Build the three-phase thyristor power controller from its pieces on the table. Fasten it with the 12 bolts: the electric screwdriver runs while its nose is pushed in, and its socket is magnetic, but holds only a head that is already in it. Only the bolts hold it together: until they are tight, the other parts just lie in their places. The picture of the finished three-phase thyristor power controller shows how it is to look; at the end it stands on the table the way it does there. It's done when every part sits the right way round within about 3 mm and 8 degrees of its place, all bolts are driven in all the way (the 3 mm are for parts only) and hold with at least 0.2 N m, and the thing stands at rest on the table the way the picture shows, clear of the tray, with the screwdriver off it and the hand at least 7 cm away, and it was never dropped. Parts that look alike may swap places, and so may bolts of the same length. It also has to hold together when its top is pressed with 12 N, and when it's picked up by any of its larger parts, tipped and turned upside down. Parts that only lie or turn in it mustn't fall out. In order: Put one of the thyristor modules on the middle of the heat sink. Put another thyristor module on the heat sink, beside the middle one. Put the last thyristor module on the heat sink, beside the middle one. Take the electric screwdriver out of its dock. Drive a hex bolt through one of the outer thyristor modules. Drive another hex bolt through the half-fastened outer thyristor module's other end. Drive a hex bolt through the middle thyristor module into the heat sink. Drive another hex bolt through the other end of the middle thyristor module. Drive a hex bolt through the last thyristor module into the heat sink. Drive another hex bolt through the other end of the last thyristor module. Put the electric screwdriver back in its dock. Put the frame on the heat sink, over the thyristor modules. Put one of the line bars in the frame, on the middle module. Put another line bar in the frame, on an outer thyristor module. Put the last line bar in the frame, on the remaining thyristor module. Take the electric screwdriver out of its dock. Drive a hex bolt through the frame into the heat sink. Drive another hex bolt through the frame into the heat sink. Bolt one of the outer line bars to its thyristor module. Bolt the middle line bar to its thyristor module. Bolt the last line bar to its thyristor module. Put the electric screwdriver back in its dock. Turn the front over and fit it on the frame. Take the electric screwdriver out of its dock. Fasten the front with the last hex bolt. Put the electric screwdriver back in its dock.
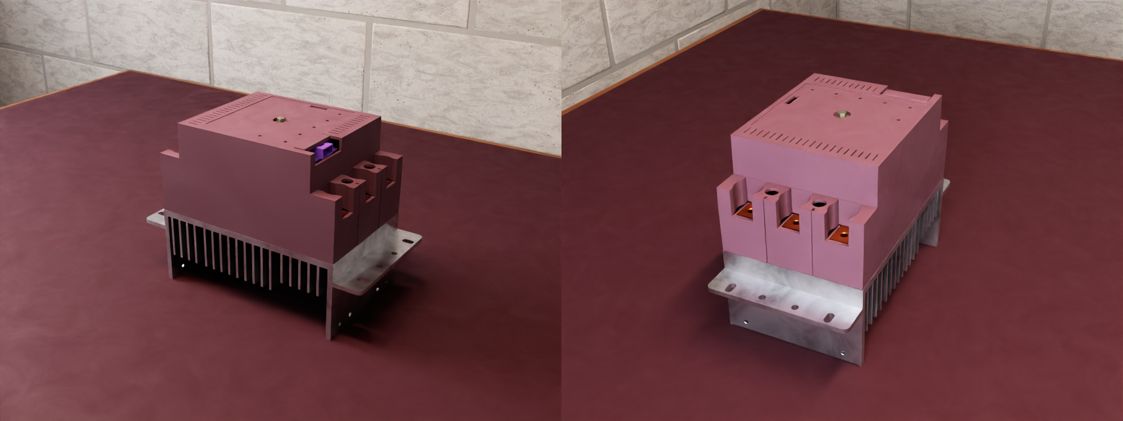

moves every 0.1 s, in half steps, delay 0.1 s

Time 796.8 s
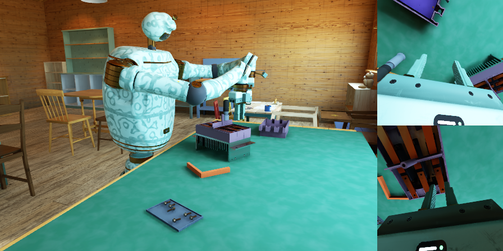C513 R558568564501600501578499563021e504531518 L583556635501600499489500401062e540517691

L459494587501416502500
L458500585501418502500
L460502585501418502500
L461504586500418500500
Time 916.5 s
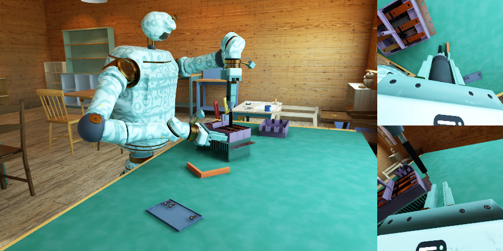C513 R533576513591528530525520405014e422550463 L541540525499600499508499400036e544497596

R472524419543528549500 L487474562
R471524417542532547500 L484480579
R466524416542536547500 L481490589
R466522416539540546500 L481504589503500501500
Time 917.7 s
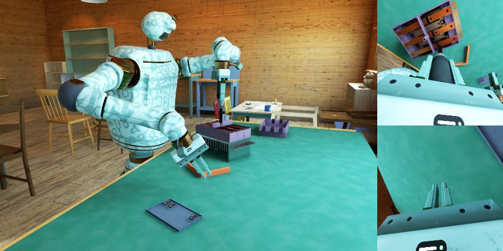C513 R511592458550586506415551489009e413523455 L535542555499600500508500400036e556496624

R466520416513564531500
R464520415509566531500
R463520418506564528500
R466520425501558523500
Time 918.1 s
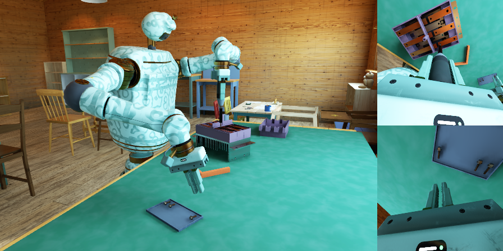C513 R503597439529596496412528538009e418523454 L535542555499600500508500400036e556496624

R471516438500550520500
R479510457497536514500
R490506476497522508500
R495502489
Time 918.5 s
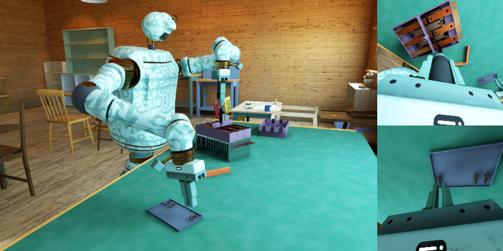C513 R498600427514599490427517566009e423525454 L535542555499600500508500400036e556496624

R499500498498502501500
hold
hold
hold
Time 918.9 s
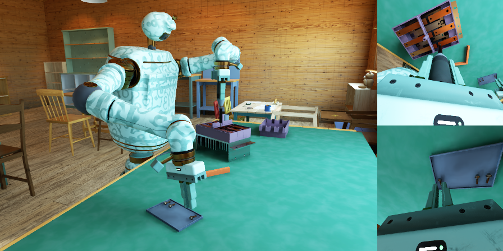C513 R498600427513599489428517567009e424525454 L535542555499600500508500400036e556496624

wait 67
R500502500 L500498500
R503506501 L501500502
R506512504 L499504503
R508518508 L498506501
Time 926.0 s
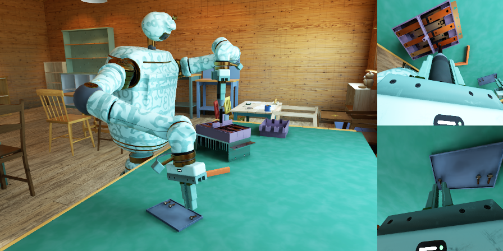C513 R498602427513599489428517567009e425526454 L535543555499600500508500400036e556496624

R507522506 L500508500
R506522504 L500508500
R503520503 L499504503
R503514501500500500500 L497502503
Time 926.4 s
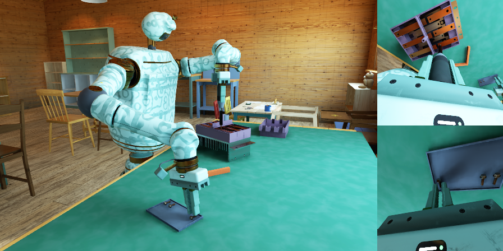C513 R500607428513599489428517567009e427528454 L535545555499600500508500400036e556498624

R500508500
R499504498 L498500501
hold
hold
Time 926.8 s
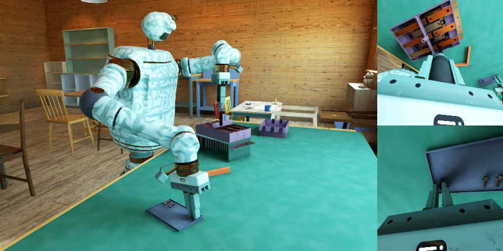C513 R500609427512599489428517567009e428529454 L535546555499600500508500400036e556498624

R498498501500500500491
hold
hold
hold
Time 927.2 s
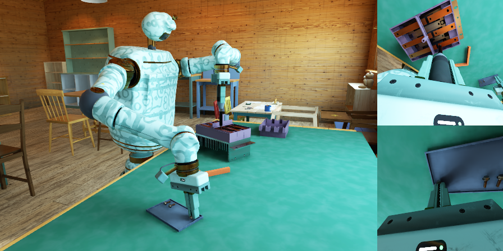C513 R500609427512599489428517567003e428529454 L535546555499600500508500400036e556498624

hold
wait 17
L500502500
L500508500
L498510501
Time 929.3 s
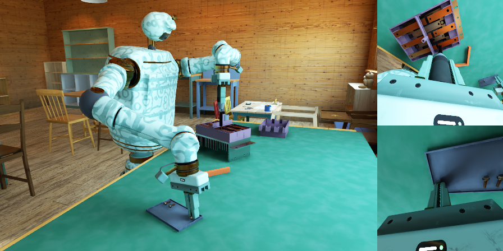C513 R500609427512599489428517567004e428529454 L535546555499600500508500400036e556499624

L498510501
L499510503
L499510503
L498512501
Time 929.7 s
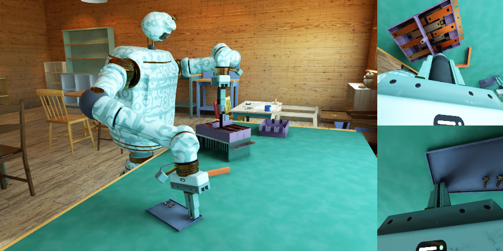C513 R500609427512599489428517567004e428529454 L535549555499600499508499400036e557500624

R501500502
hold
L498508501
hold
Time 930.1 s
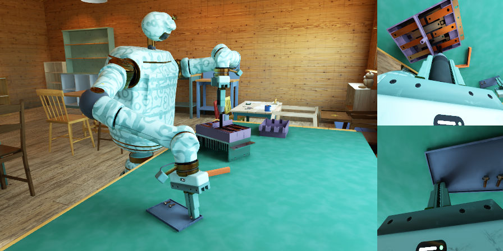C513 R500609428512599489428517567004e428529454 L535549555499600500508500400036e557501624

L499508503
L499510503
hold
hold
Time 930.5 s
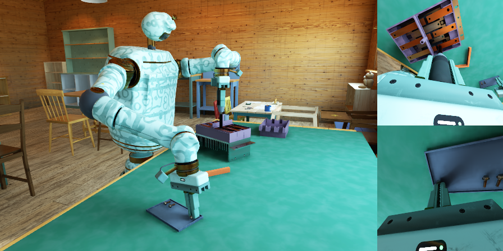C513 R500609428512599489428517567004e428529454 L535550555499600499508499400036e557501624

hold
L498510501
hold
hold
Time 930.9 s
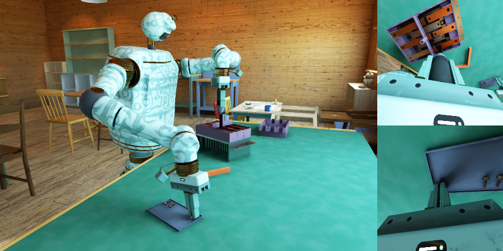C513 R500609428512599489428517567004e428529454 L535550555499600499508499400036e557501624

hold
hold
L498510501
hold
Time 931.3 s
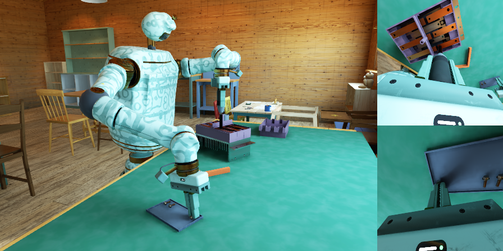C513 R500609428512599489428517567004e428529454 L535550555499600499508499400036e557502624

hold
hold
L498510501
hold
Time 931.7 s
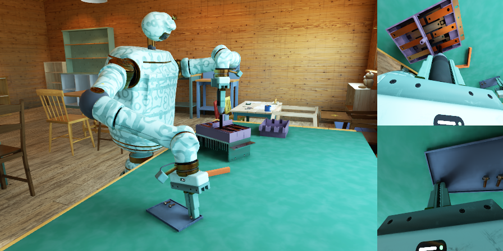C513 R500609428512599489428517567004e428529454 L535550555499600500508500400036e557502624

hold
L499510503
hold
hold
